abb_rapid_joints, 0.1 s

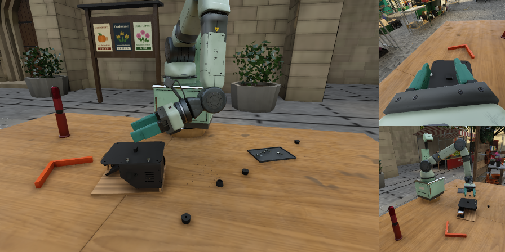R joints -32 56 -5 114 -83 67 -13, 461 -26 163, 41 -84 -34, -89 -45 5, 60. Camera 934 229 353, -92 -21 -32, -22 97 0
MoveAbsJ [-31.6,56.4,-4.8,114.1,-83.2,67.1,-13.3], vmax, fine, tool0;
g_MoveTo 60.2;

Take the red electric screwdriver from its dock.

MoveAbsJ [-26.0,49.3,-5.0,121.0,-83.0,60.7,-14.1], vmax, fine, tool0;
